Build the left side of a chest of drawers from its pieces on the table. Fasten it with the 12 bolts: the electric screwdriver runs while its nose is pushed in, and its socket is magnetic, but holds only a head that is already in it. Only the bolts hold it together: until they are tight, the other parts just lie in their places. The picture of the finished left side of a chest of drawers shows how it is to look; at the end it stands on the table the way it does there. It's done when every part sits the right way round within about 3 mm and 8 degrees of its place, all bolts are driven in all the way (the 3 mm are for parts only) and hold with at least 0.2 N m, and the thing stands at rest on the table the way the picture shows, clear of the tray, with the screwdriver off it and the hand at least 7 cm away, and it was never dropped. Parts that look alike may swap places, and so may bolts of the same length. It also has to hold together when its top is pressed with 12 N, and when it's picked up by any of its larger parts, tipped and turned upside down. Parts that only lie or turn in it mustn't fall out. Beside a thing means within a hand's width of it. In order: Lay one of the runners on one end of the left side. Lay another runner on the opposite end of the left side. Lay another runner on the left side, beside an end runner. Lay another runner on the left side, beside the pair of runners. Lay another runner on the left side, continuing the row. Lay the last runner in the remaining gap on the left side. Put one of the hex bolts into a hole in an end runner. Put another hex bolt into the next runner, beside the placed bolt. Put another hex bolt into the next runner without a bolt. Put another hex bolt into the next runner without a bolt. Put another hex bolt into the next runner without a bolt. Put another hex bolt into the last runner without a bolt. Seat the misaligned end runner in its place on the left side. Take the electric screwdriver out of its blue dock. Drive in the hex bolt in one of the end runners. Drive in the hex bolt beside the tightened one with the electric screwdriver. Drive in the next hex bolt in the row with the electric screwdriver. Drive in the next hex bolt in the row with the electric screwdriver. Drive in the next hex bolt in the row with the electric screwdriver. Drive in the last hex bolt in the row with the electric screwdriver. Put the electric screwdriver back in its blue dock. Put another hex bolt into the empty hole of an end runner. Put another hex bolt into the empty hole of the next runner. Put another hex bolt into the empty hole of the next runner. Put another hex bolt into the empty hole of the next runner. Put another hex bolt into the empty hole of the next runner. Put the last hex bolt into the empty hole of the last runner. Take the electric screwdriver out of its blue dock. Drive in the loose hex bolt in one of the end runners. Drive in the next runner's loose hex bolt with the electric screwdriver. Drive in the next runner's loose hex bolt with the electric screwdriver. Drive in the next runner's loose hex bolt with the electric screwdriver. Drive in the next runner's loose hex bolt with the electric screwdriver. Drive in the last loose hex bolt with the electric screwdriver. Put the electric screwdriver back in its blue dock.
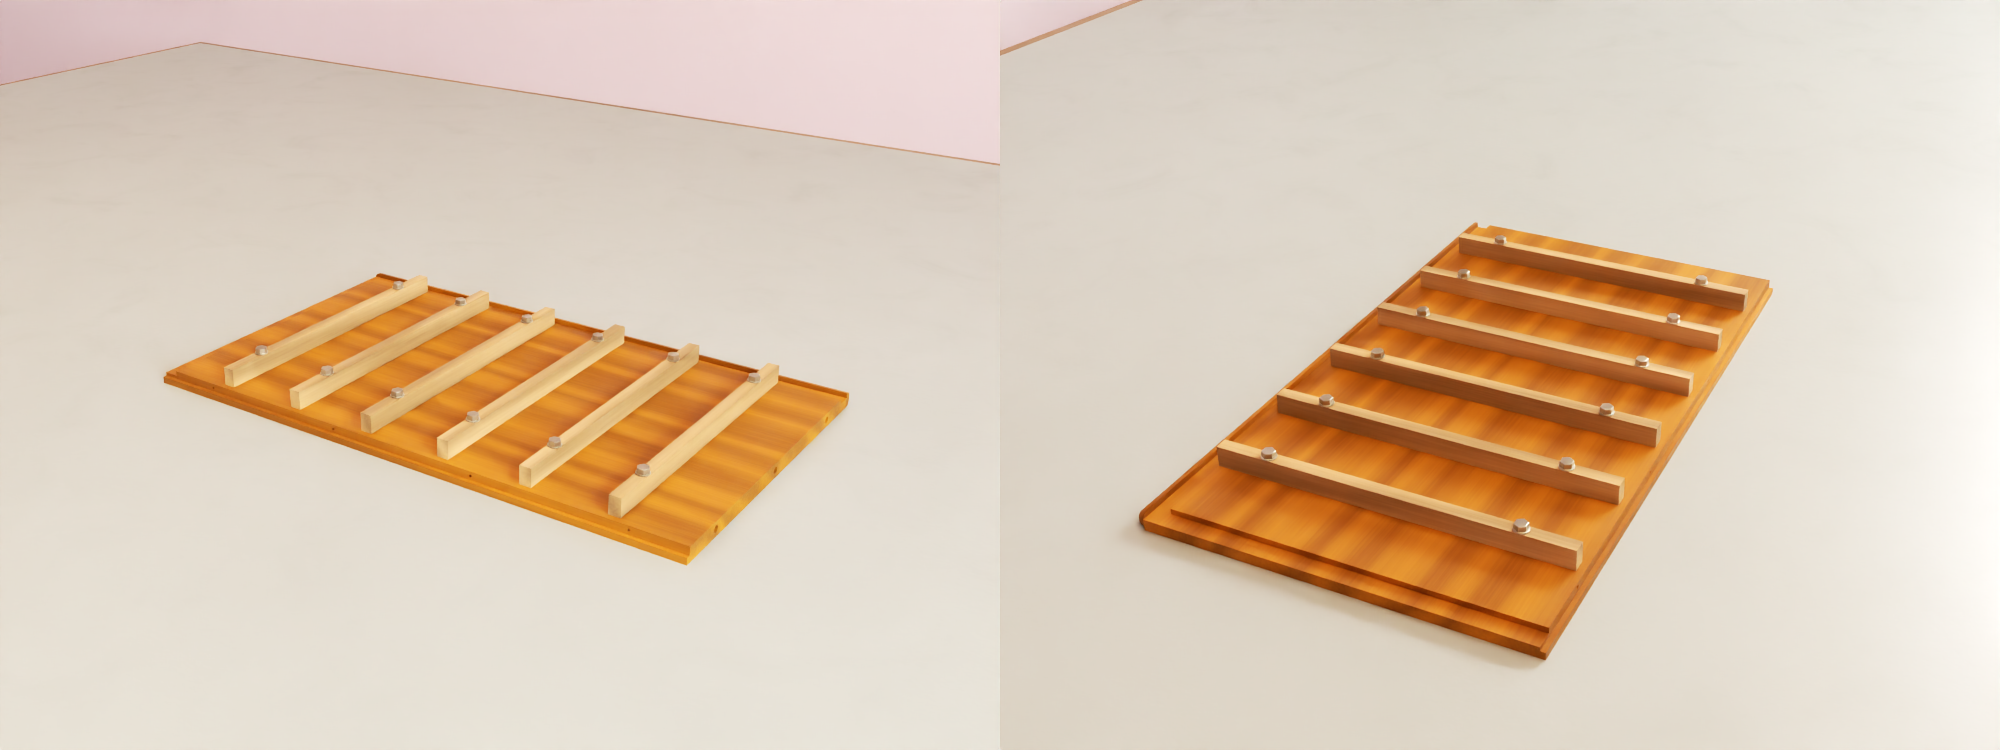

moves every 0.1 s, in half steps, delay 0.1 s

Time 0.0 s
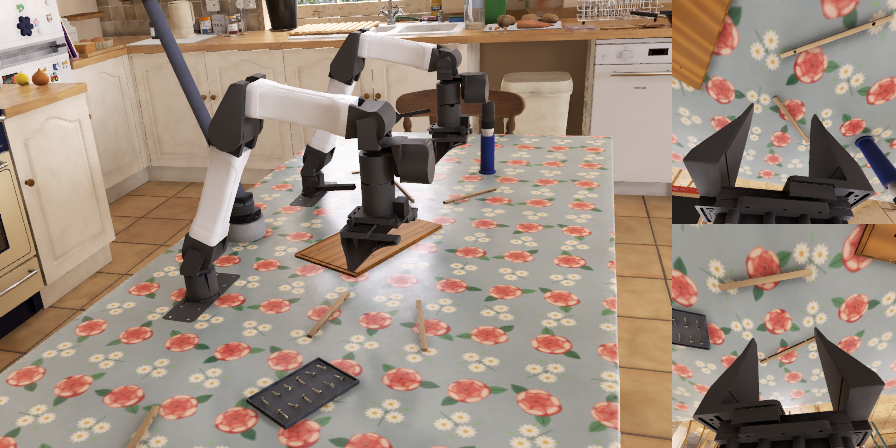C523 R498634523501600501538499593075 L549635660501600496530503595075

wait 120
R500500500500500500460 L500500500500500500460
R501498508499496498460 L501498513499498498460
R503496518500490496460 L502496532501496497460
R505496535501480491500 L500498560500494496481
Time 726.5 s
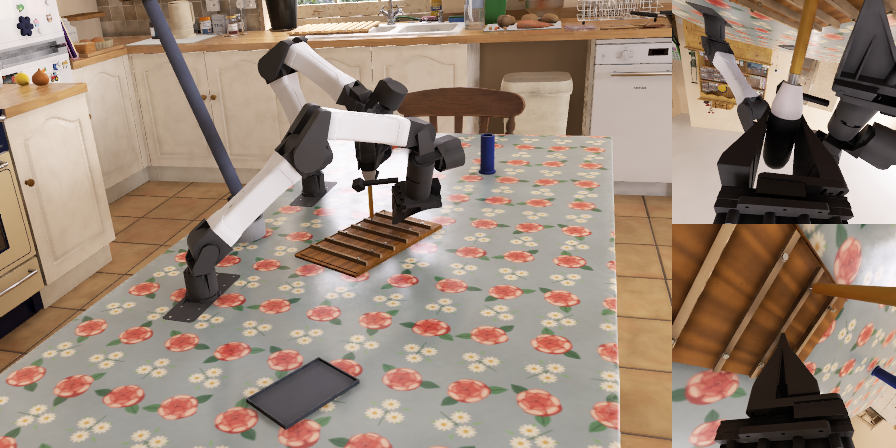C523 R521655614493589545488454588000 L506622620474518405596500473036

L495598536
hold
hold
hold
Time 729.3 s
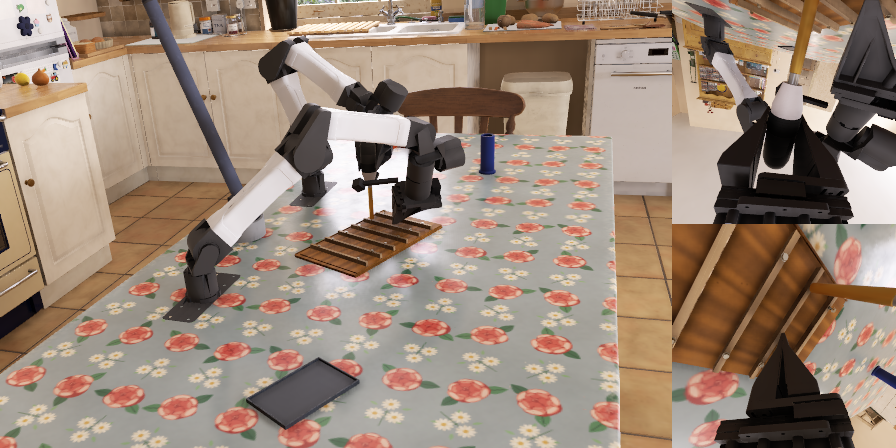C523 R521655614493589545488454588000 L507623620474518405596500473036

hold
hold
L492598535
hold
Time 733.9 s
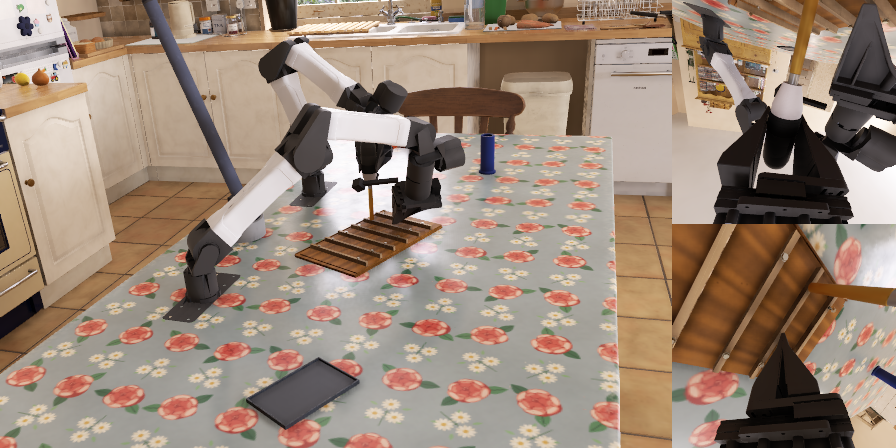C523 R521655614493589545488454588000 L507624620474518405597501474036

L504534509514492509500
L507500502504496500500
L510474494496500491500
L511452489488504481500
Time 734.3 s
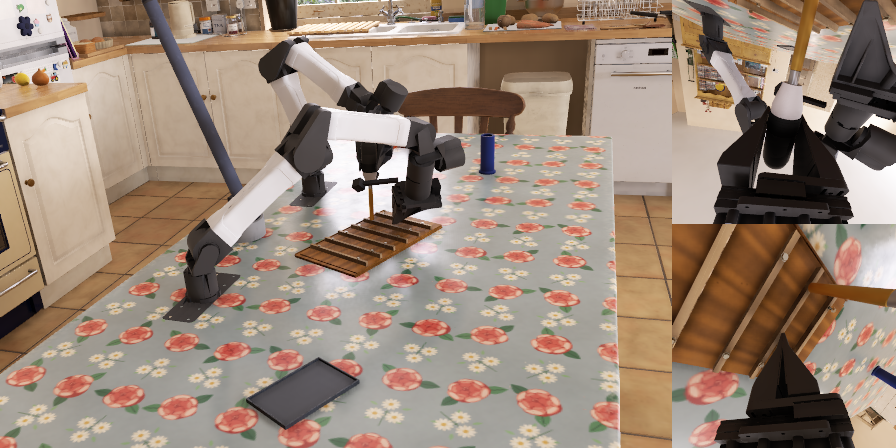C523 R521655614493589545488454588000 L507623620475518405597501474036

L515436488482508477500
L514420486478510472500
L513414484476510473500
L508422488480508476500
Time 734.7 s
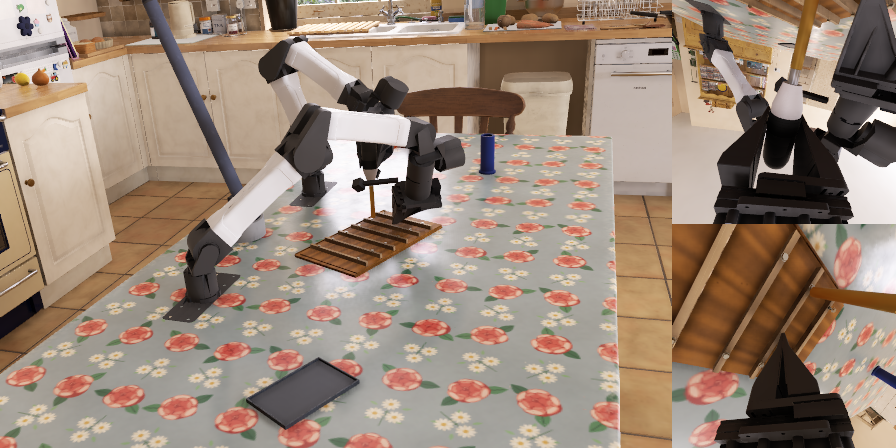C523 R521655614493589545488454588000 L508618619474516405596496473036

L502442495487506484500
L499458498493504492500
L499466498496502495500
L502468499496502495500
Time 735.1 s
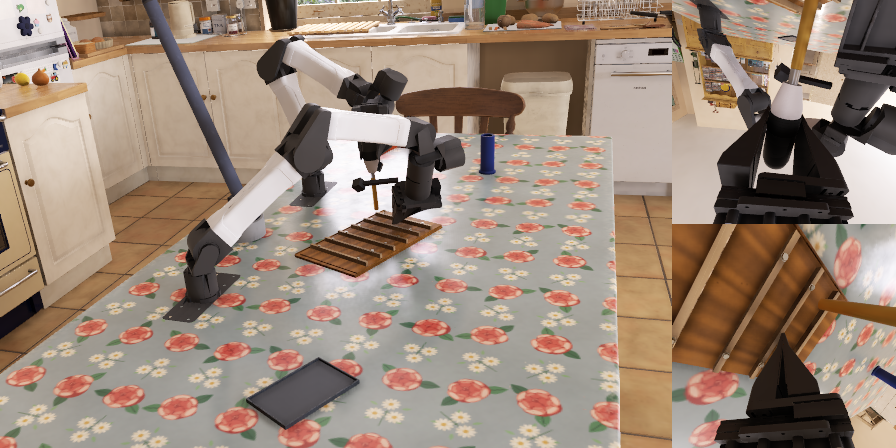C523 R521655614493589545488454588000 L508616620474516405596496473036

L506466500495500493500
hold
hold
hold
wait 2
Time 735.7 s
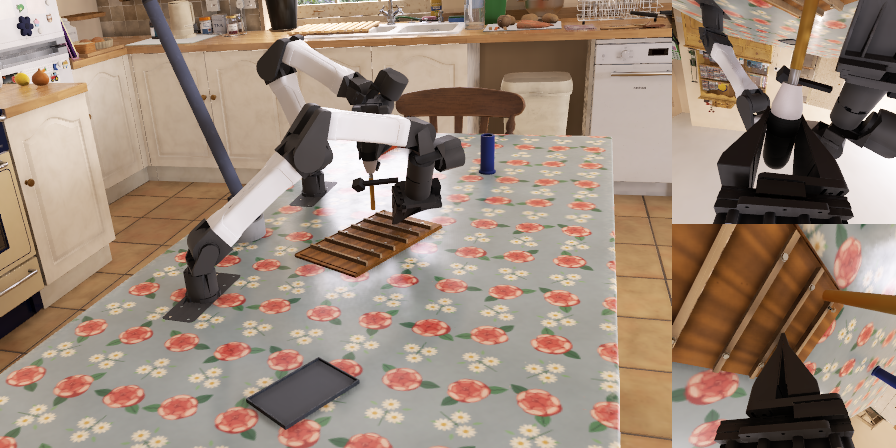C523 R521655614493589545488454588000 L507616620474517405596499473036

hold
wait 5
L511460500489502487500
L516456507
L525450520489498487500
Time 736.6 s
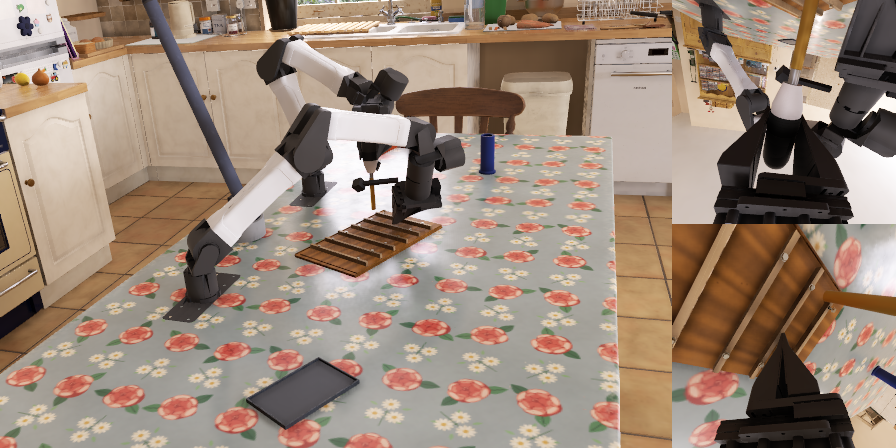C523 R521655614493589545488454588000 L508616621475517405597498474036

L530448531489494489500
L531448540489490489500
L527450541490490491500
L517462532491494493500
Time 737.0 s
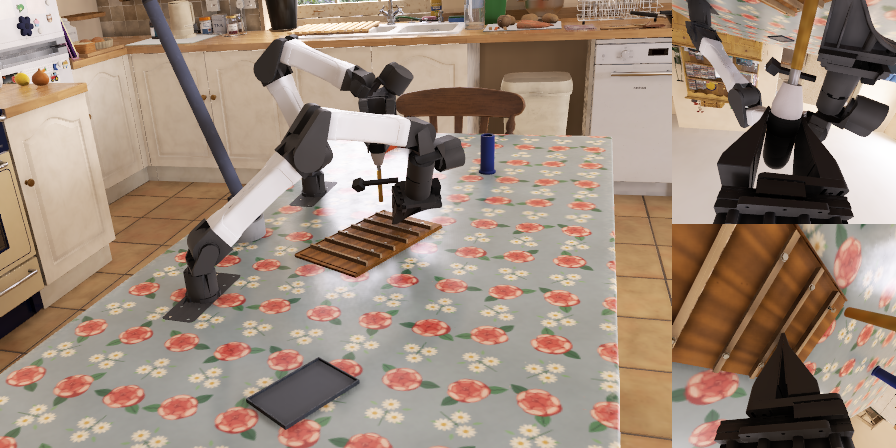C523 R521655614493589545488454588000 L514613628484518403599499483036

L508478520493498494500
L502488506493502494500
L502492495493504492500
L503494490493504494500
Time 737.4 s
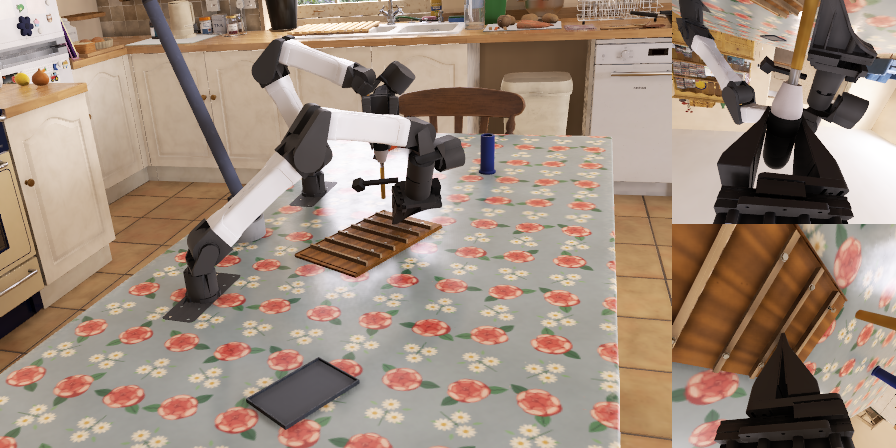C523 R521655614493589545488454588000 L516614631487518402599500487036

L501496491
L501494491
L499492492
L499490492494504491500
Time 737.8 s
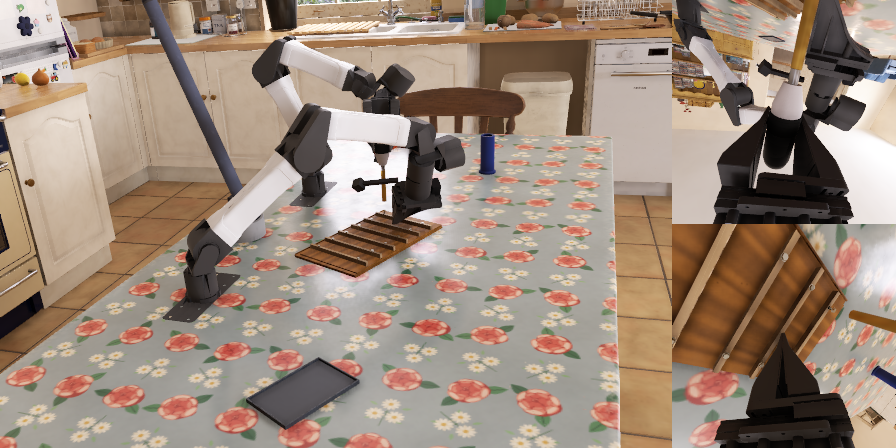C523 R521655614493589545488454588000 L516616630488518402599501488036

hold
hold
hold
hold
hold
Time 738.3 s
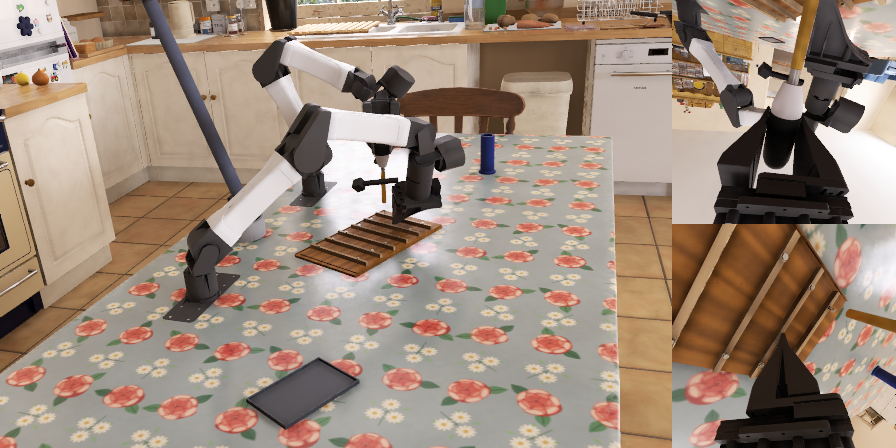C523 R521655614493589545488454588000 L516616630488518402599501488036

hold
hold
hold
hold
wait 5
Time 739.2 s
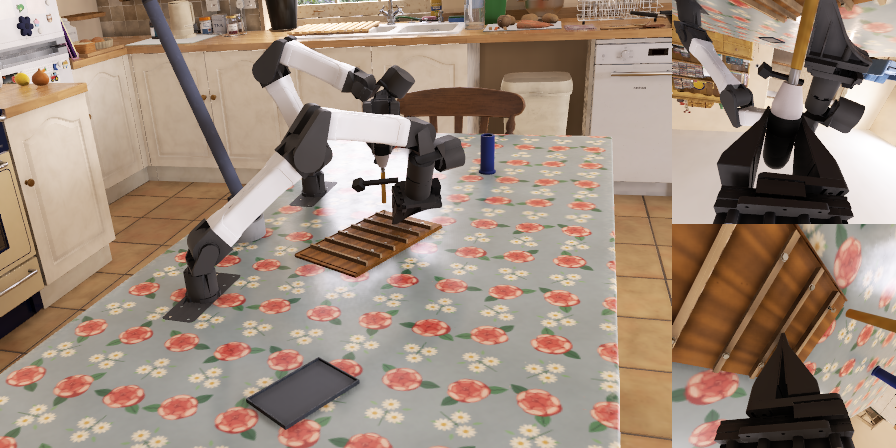C523 R521655614493589545488454588000 L516616630488518402599501488036

hold
L501484491
L501486491
L501490491
L501492491
L500494489
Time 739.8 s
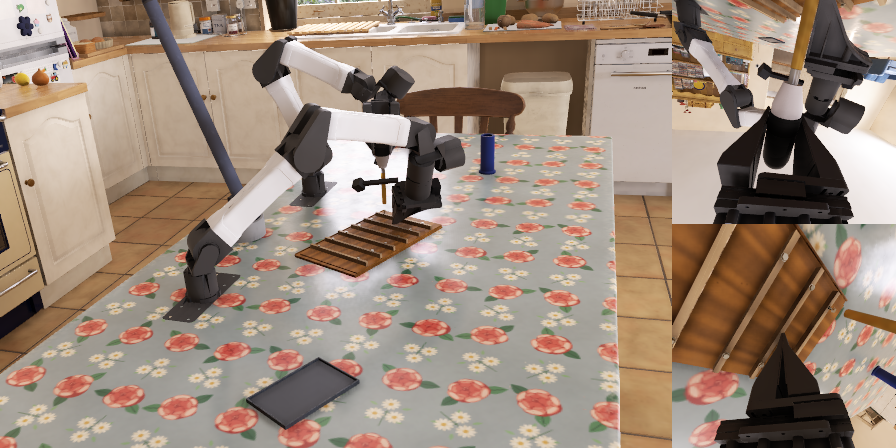C523 R521655614493589545488454588000 L516617630488518402599500488036

L501494487
L499494487
L500492489
L500492489
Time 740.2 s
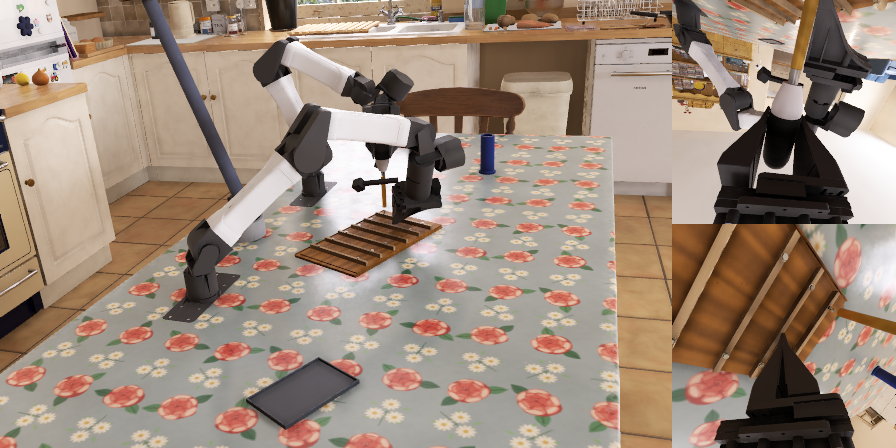C523 R521655614493589545488454588000 L515619629488518402599500488036

hold
L501490491495504493500
L500492494
L500496496496502495500
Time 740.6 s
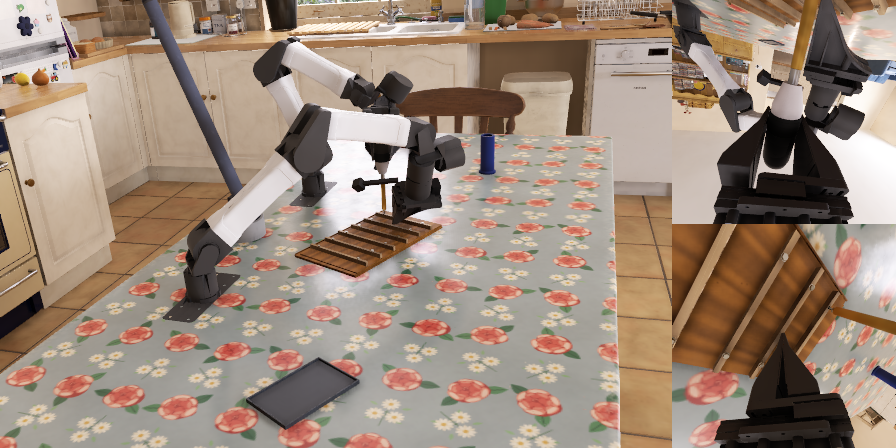C523 R521655614493589545488454588000 L515620628488518402599501488036

L499498496497502497500
L497498497497502497500
L499494496498500494500
L497496497499500496500
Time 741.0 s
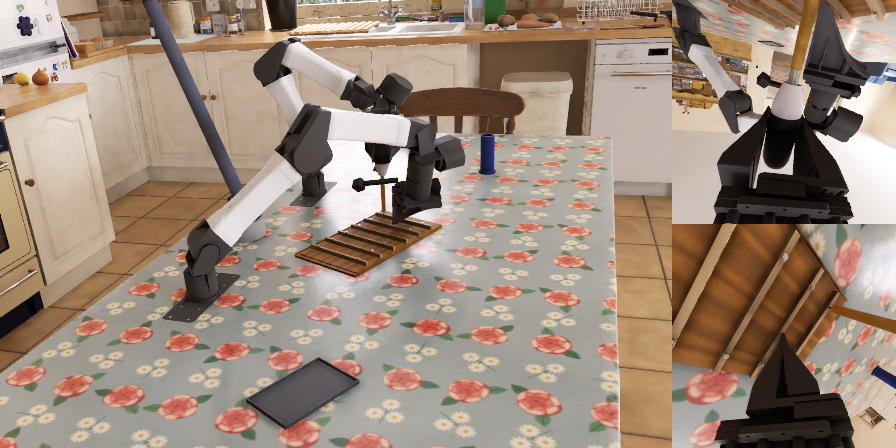C523 R521655614493589545488454588000 L515621628488519402599501488036

L497498499499498498500
L497500499
hold
hold
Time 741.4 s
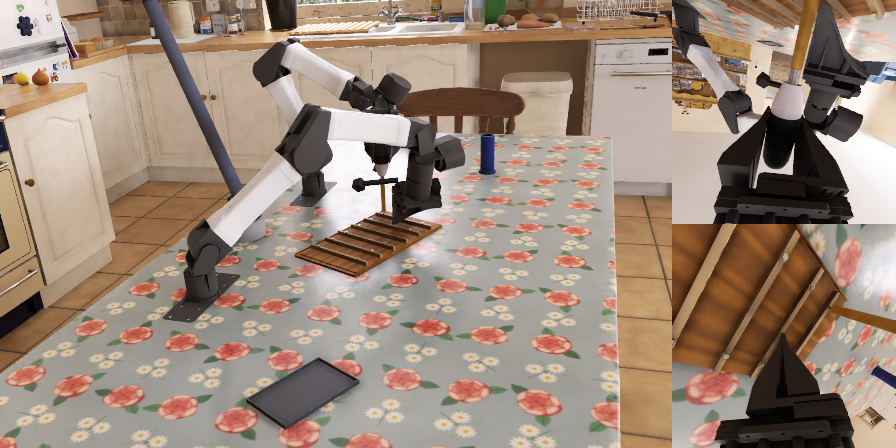C523 R521655614493589545488454588000 L515621628489519402599501489036

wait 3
L501508502503498501500
L503518507507496506500
L501534513511494513500
L496554517518492519500
L494570522523488525500
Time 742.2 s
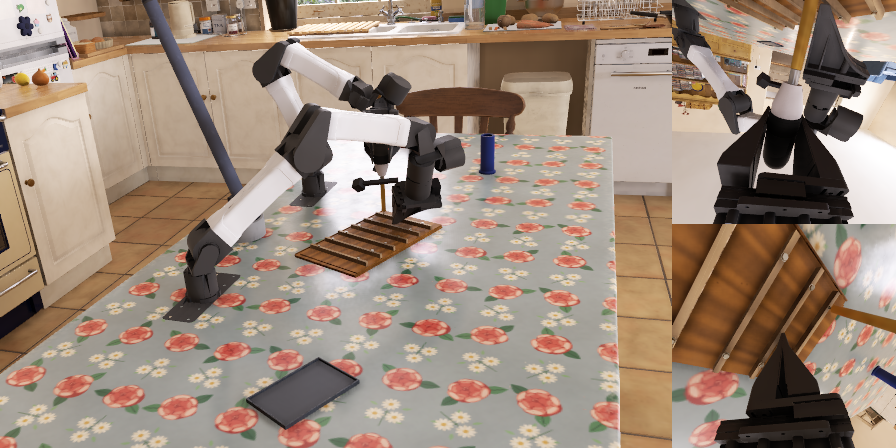C523 R521655614493589545488454588000 L515621628488519402599500488036

L489584526526484528500
L488588529527484530500
L486594531530482531500
L485594532
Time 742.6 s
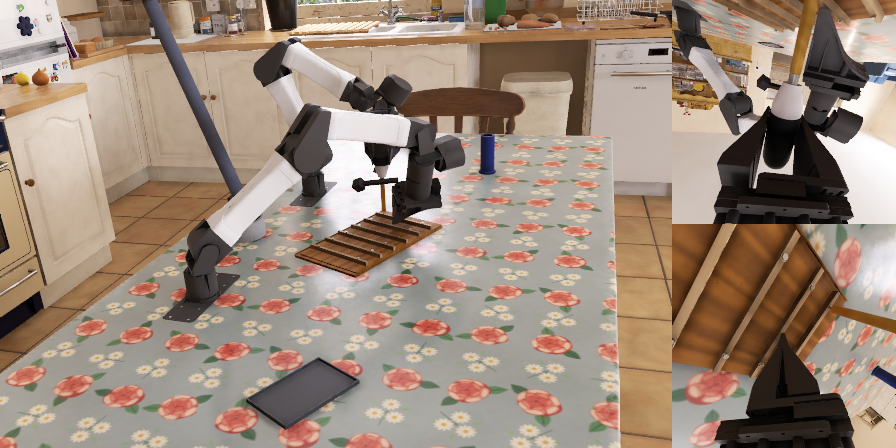C523 R521655614493589545488454588000 L515622628488519403599500488036

hold
L485594532
L485594532530482533500
hold
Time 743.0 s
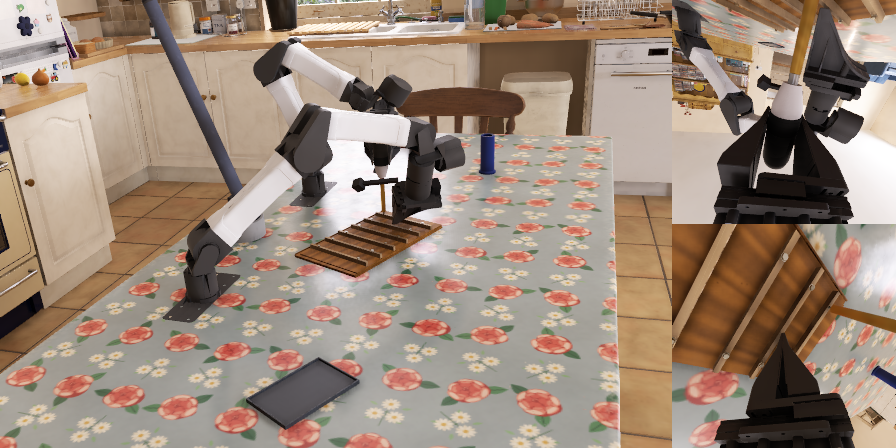C523 R521655614493589545488454588000 L515622628488519403599500488036

L486594531
hold
L485594532
hold
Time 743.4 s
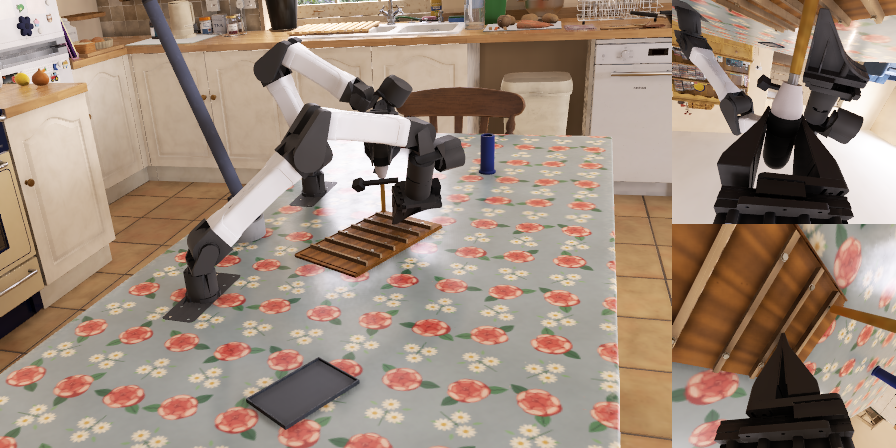C523 R521655614493589545488454588000 L515622628488519403599500488036

L484596530
hold
L485594532
hold
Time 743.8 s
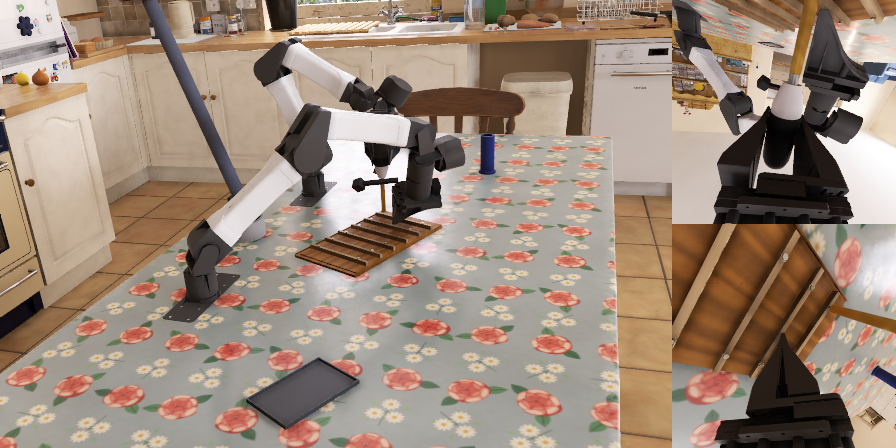C523 R521655614493589545488454588000 L515622628488519402599500488036

hold
hold
L482594531
hold
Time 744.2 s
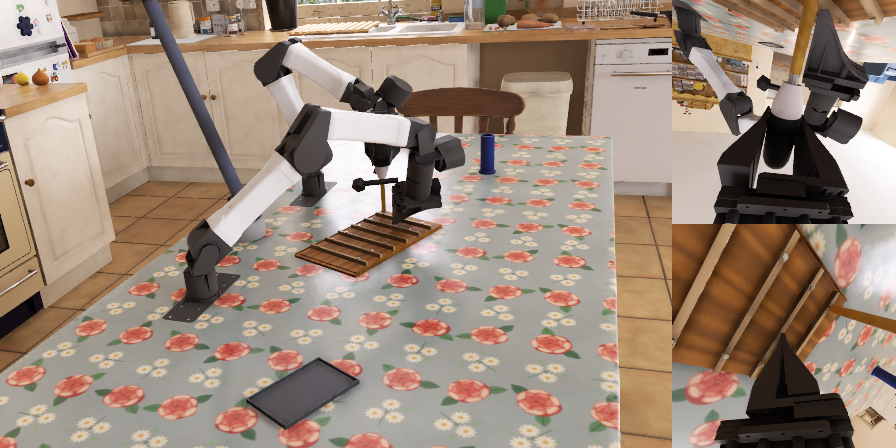C523 R521655614493589545488454588000 L515623628488519402599500488036

hold
hold
L482594531
hold
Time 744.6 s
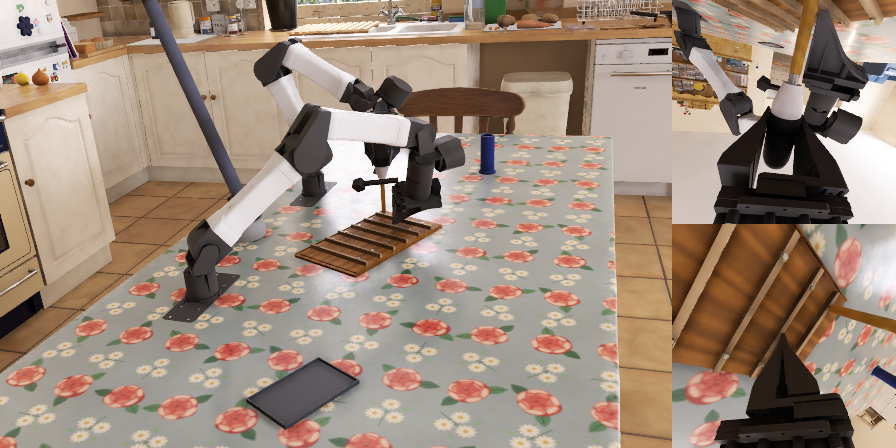C523 R521655614493589545488454588000 L515623628488519402599500488036

hold
L483594533
hold
hold
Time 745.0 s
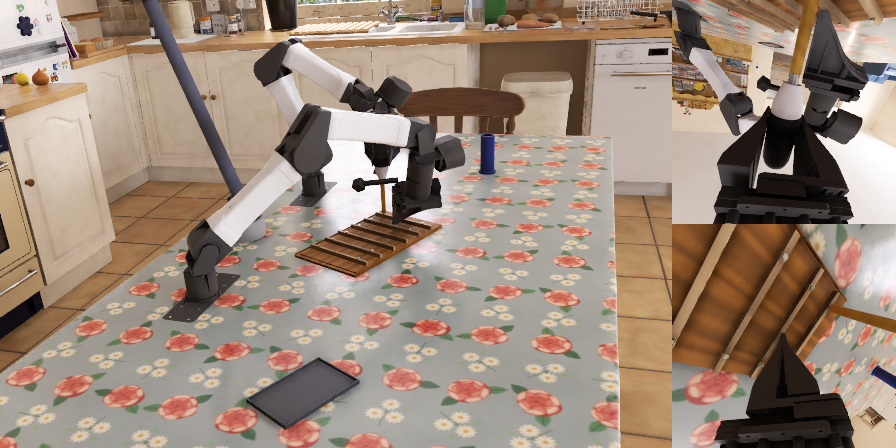C523 R521655614493589545488454588000 L515623628488519402599500488036

hold
L483594533
hold
hold
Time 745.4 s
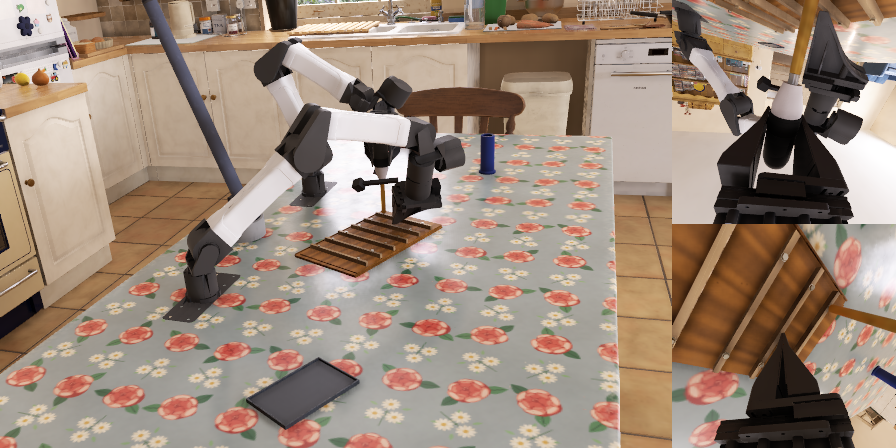C523 R521655614493589545488454588000 L515623628488518402599500488036

L483594533
hold
hold
hold
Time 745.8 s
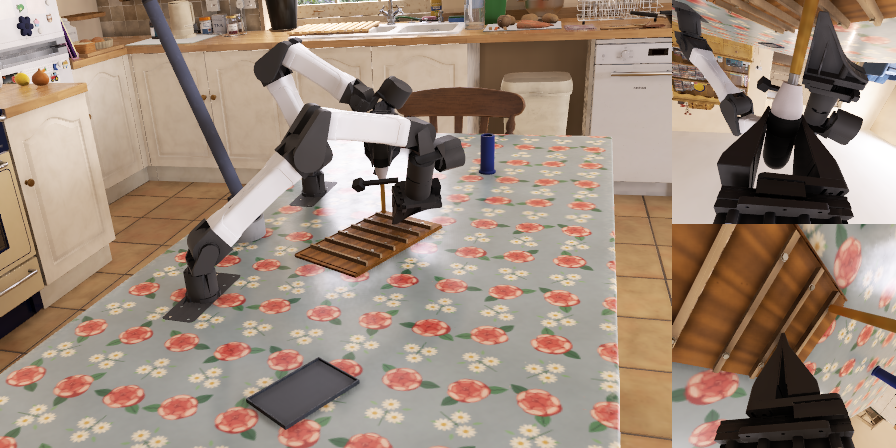C523 R521655614493589545488454588000 L515623628488518402599500488036

hold
L484594530
hold
hold
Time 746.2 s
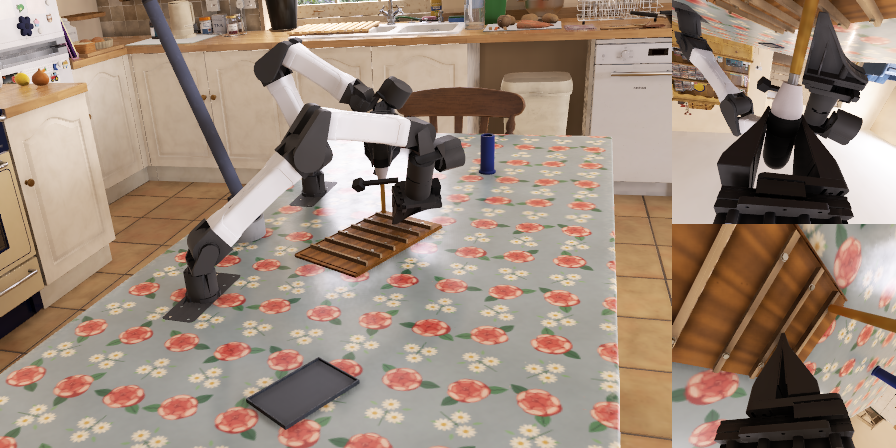C523 R521655614493589545488454588000 L515623628488518402599500488036

hold
hold
hold
hold
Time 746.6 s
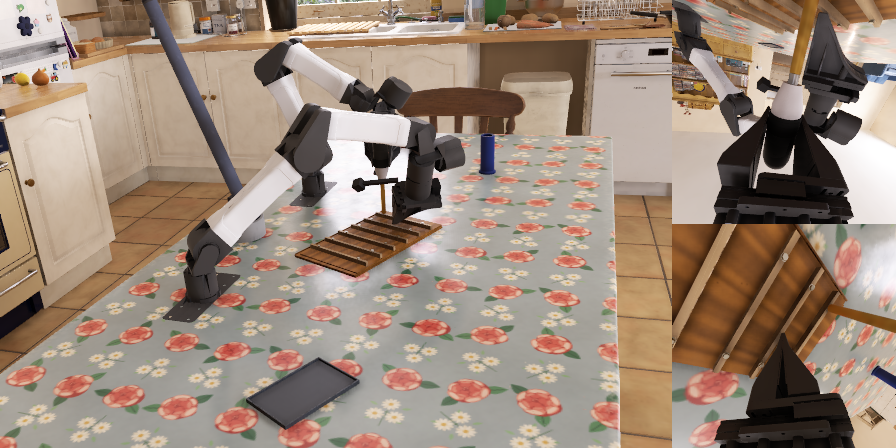C523 R521655614493589545488454588000 L515623628488519402599500488036

hold
hold
hold
L482592531
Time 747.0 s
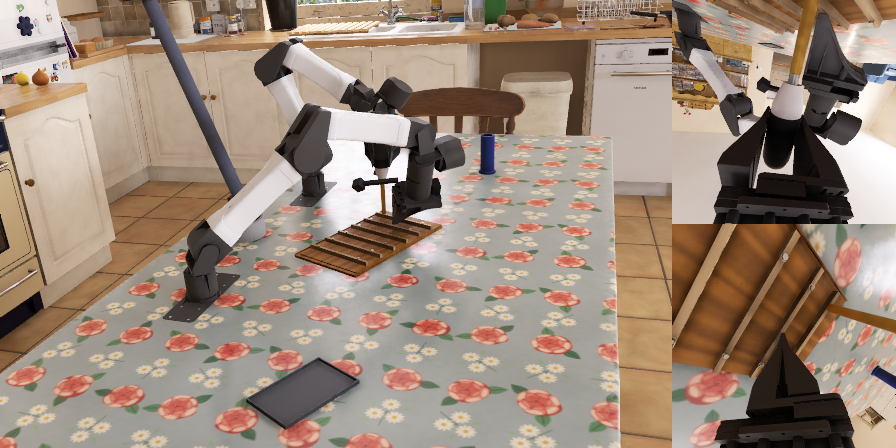C523 R521655614493589545488454588000 L515624628488519402599500488036

hold
hold
L482592531
hold
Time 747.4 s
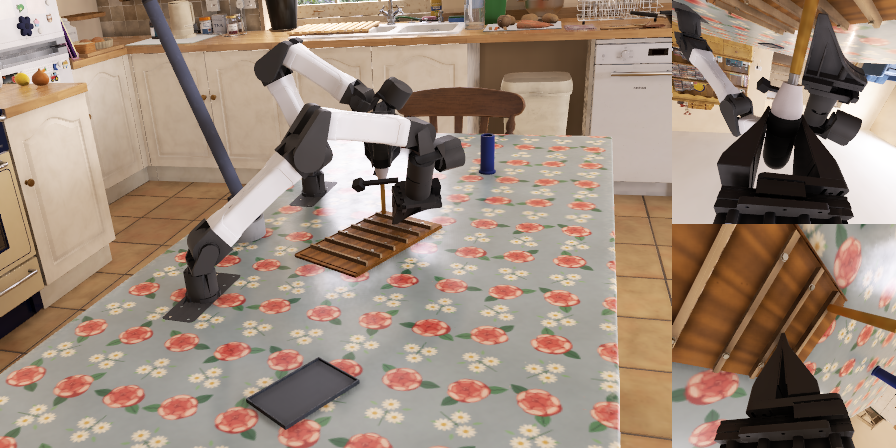C523 R521655614493589545488454588000 L515624628488519402599500488036

hold
L482592531
hold
hold
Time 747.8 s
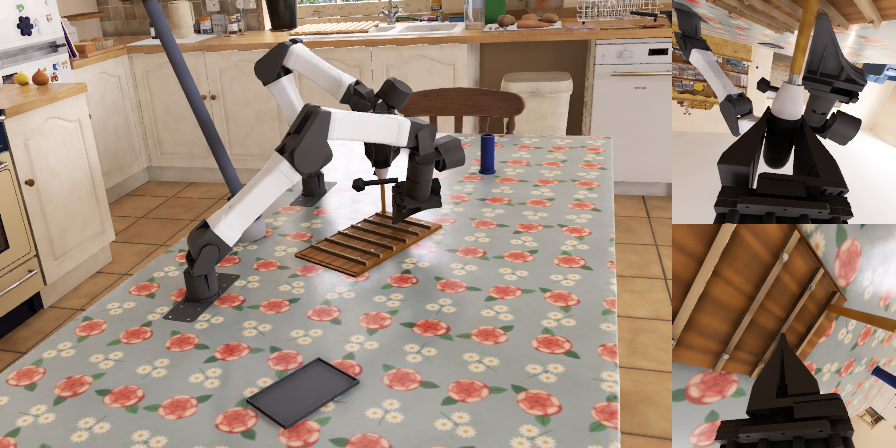C523 R521655614493589545488454588000 L515624628488519402599500488036

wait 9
L487582527526484528500
L494558517521486522500
L501530508513490512500
L504500500506496504500
L507476495498500494500
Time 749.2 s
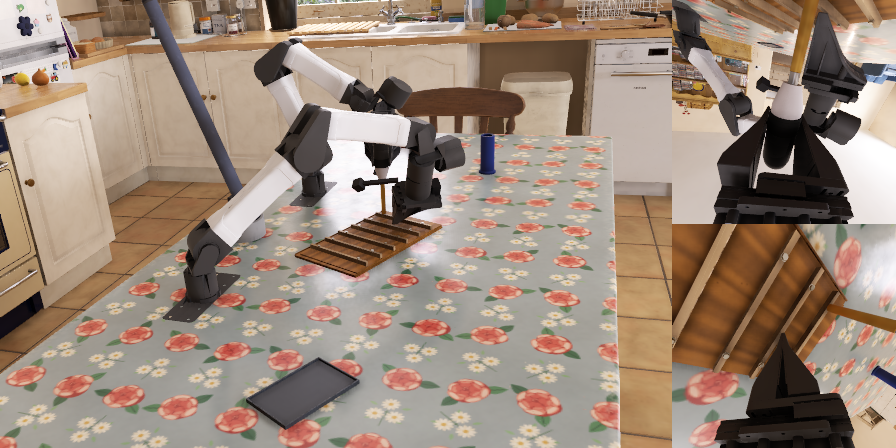C523 R521655614493589545488454588000 L515623628488519402599501488036

L507456491490504487500
L507440486486508480500
L509424484482510475500
L509416484481512473500
L507412484
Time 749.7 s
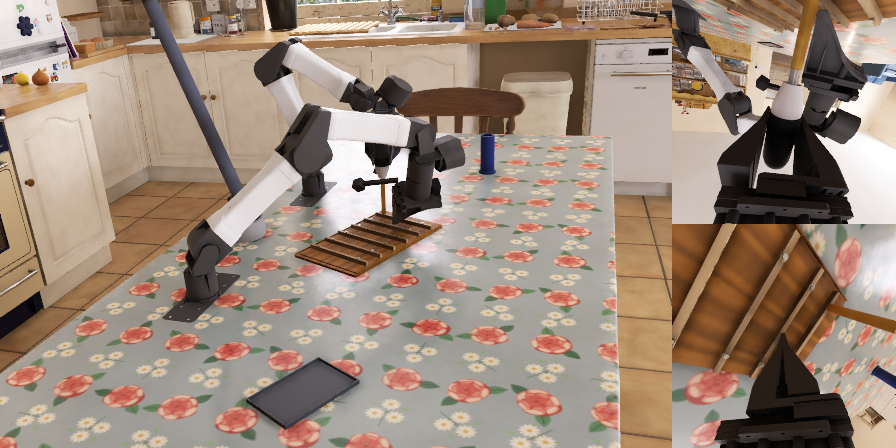C523 R521655614493589545488454588000 L516622628488518402599501488036

L506416487483510474500
L499442492490508485500
L494462496493506494500
L495470498497504497500
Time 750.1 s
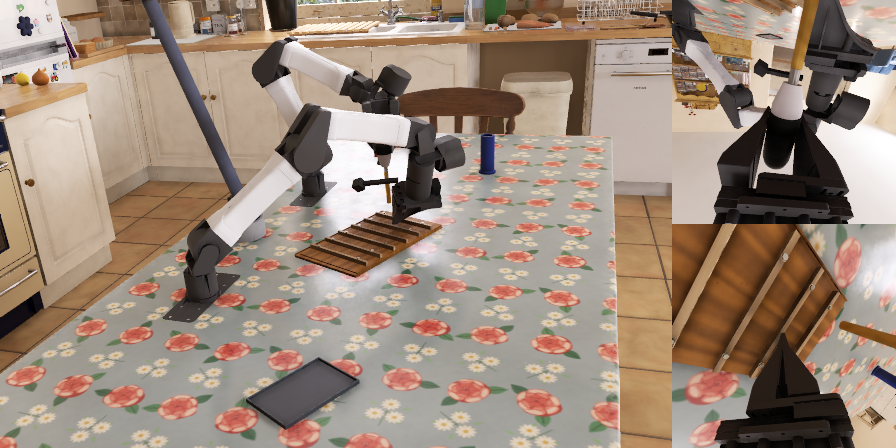C523 R521655614493589545488454588000 L516615628488517402599496488036

L497470497496504495500
hold
hold
hold
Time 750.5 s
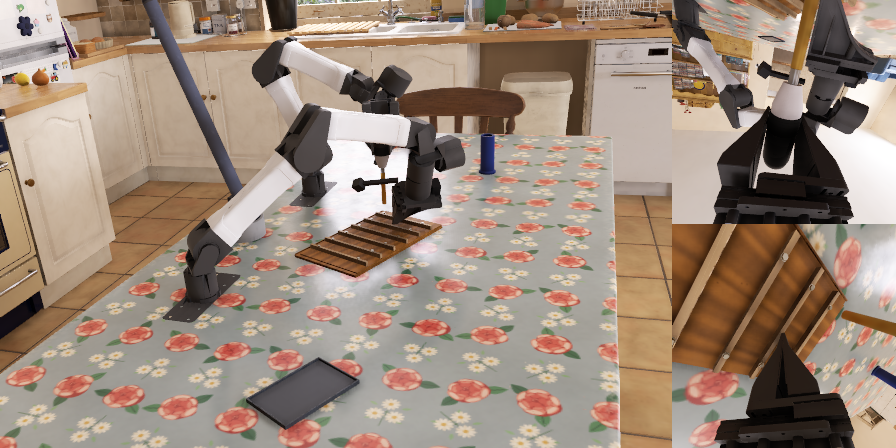C523 R521655614493589545488454588000 L515616628488518402599500488036

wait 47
R500606451
R499596455470496505500
R501576463478498504500
R503552475486498503500
R503528486493500503500
R505504491498500501500
R503476497498496494500
R501446502497492488500
R492446497492486484500
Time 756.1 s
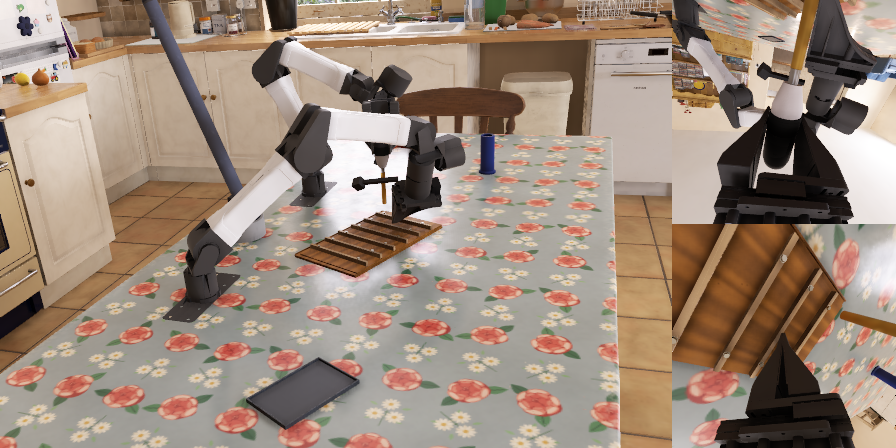C523 R520653614493589545487455588000 L516616628488518402599500488036

R480458493487478477500
R473472491483470474500
R465480488482468475500
R465488482480466476500
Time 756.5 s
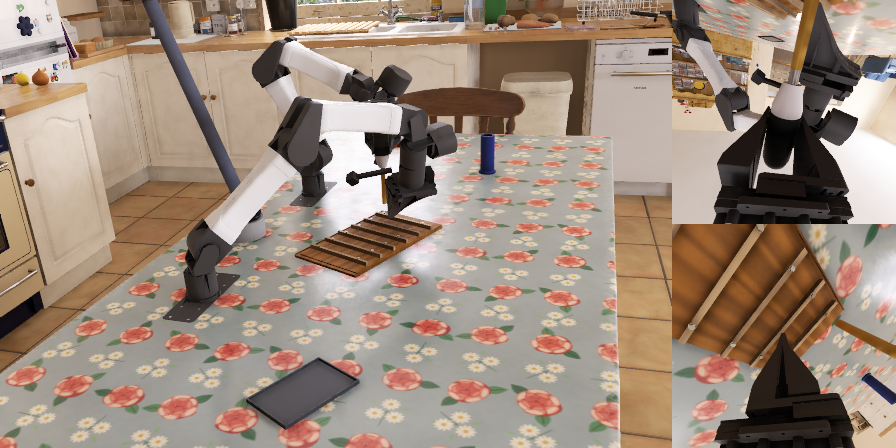C523 R517650612497594535471465589000 L516616628488518402599500488036

R461494477478468476500
R461494472476468477500 L507466497
R460494470477466479500 L511462500493508488500
R462490470479466478500 L512458504493512488500
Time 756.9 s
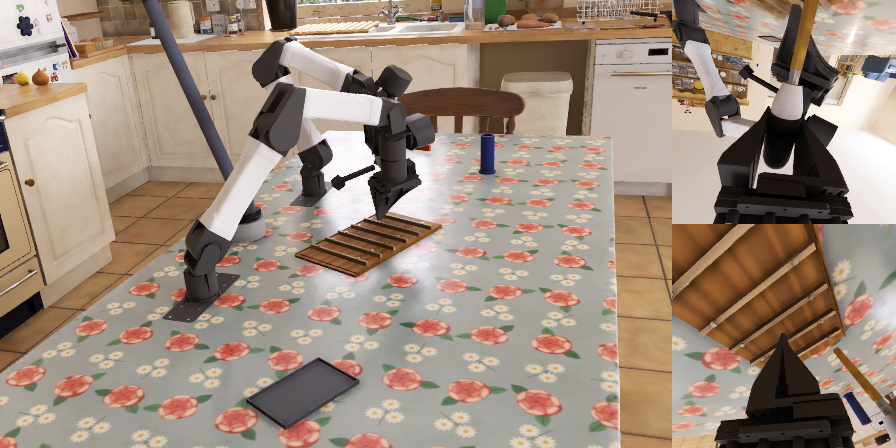C523 R510650608504598521450483585000 L515616628488518402599499487036

R462490468479466478500 L517454510494514491500
R463490465479466478500 L515450516495512493500
R463494461477466479500 L511446517493512494500
R462496459477468481500 L507450517489512494500
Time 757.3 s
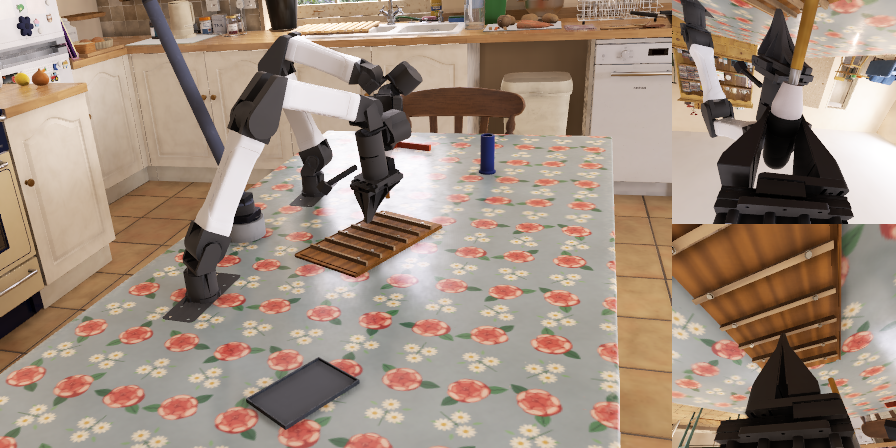C523 R503649602514599509433502574000 L518613631484521404599499483036

R460498458476468482500 L507454517484512498500
R459496456476468482500 L510460513482510498500
R461496455476468482500 L511460506480508499500
R462496453476468482500 L509462486480510499500
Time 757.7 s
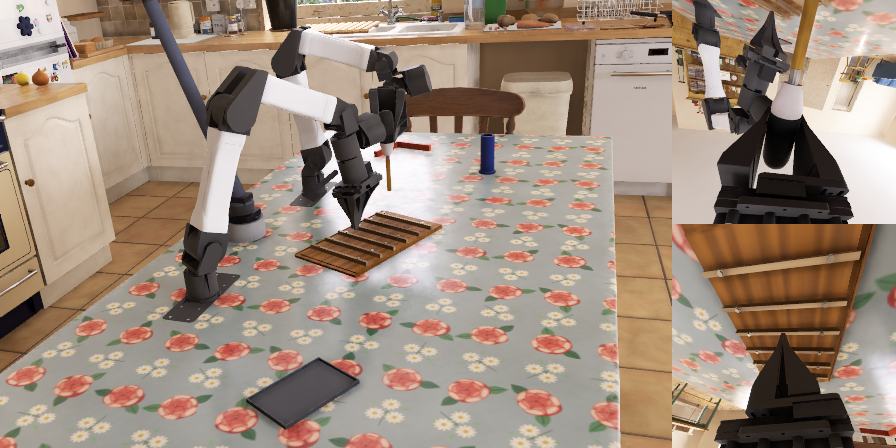C523 R496649594524597497421521557000 L519610635479520404598500479036

R463498450476468482500 L509462462480516499500
R465504454476472484500 L509462436483522496500
R468510463480476487500 L502464413486528497500
R475522475484484491500 L492462398488532498500
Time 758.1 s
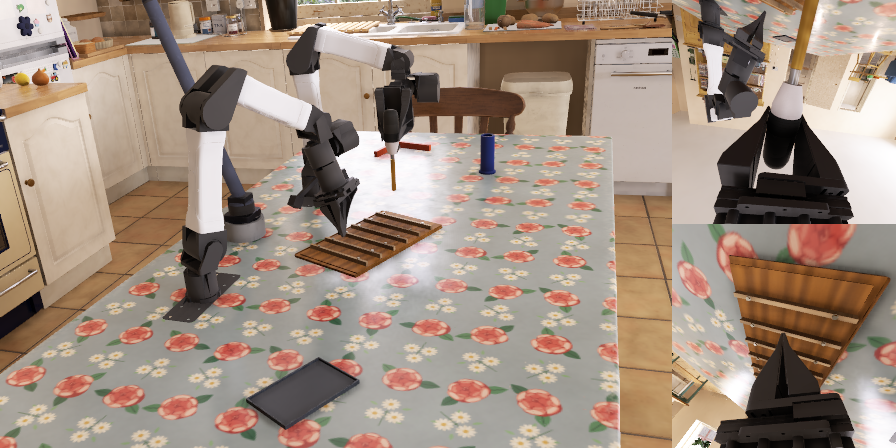C523 R489650585535593488415537538000 L522609629470518406595499470036

R480532488490494497500 L485462392488532498500
R488530496 L478462388488532498500
R492524501498500501500 L468466386488532498500
R489522500497500503500 L460468382488530498500
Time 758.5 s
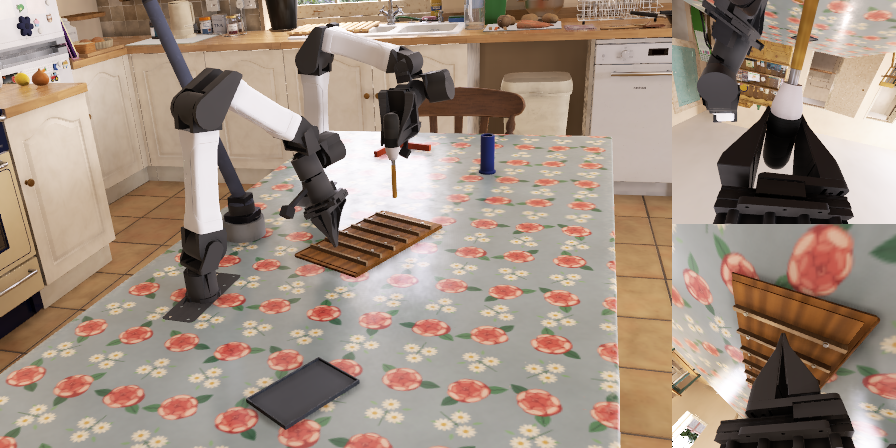C523 R487654583537592485415540533000 L518607612453518414588500452036

R487524499498500507500 L454472383490528495500
R482524498499500509500 L449478382490526495500
R477528501501500513500 L447484383489522494500
R468538500502500516500 L444490386489518494500
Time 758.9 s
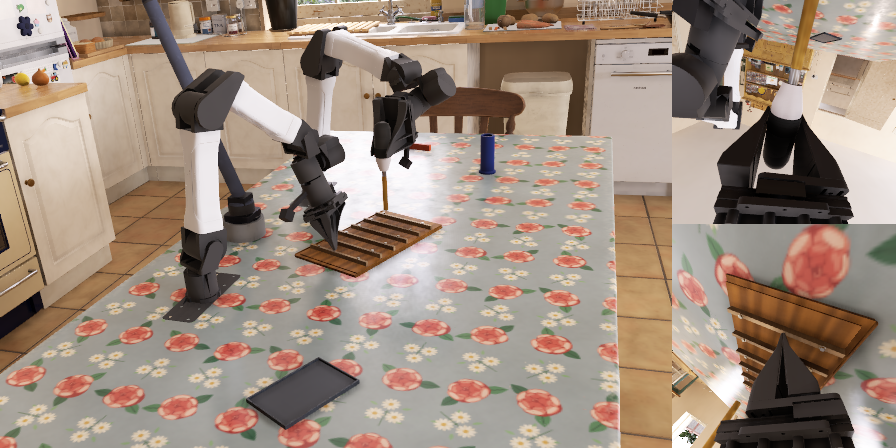C523 R486655584537592485414540533000 L510608591440518422579500439036

R460546501502502521500 L440490392489514494500
R455550501503502525500 L441492409488512496500
R451554500504502526500 L446492429488510498500
R449556501 L459494452
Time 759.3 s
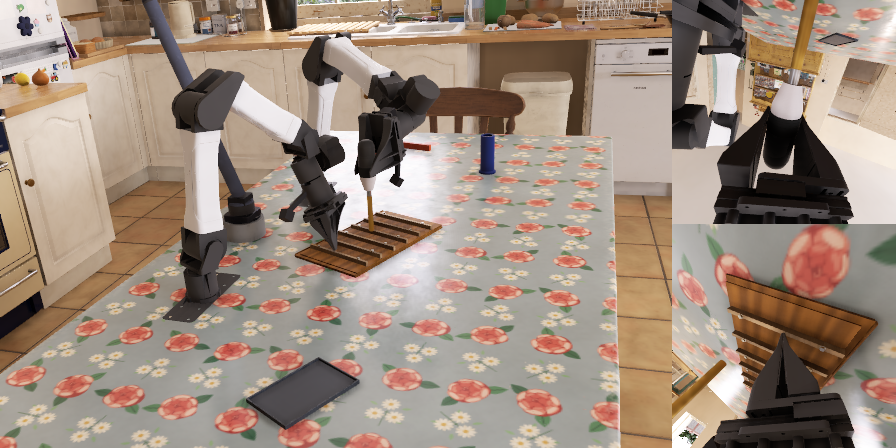C523 R486655584537592485414540533000 L500612574435519426575500434036

L474498472
L485498484
R449556501505502528500 L491496488
L492494490
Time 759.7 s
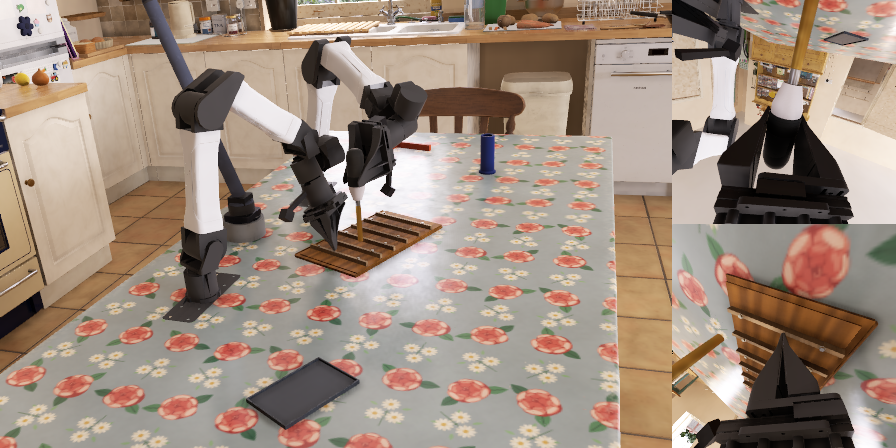C523 R486655584537592485414540533000 L497614570434518427574500433036

L492490490
L492486490
L494484490
hold
